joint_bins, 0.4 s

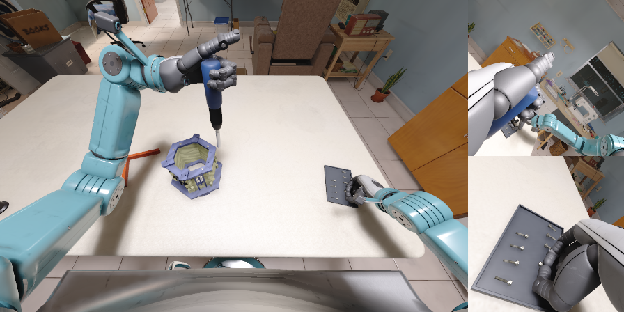R joints -26 49 13 129 21 -60 59, 375 -396 -3, 7 14 -99, 89 -45 0, 0, tips 19 40 104, 19 55 106, 7 44 68. L joints 53 17 -20 103 113 -77 50, 406 11 381, -77 -63 2, -63 77 4, 0, tips 67 -94 80, 22 -46 81, 5 -42 78. Torso joints 243. Base. Head 0 55. Camera 167 0 525, 57 0 -82, 0 -100 0

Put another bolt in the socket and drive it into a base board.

128 128 128 128 128 128 128 0 128 128 128 127 129 128 128 128 128 128 128 128 128 128 128 128 0 128 128 128 128 128 128 128 128 128 128 128 128 128 128 128
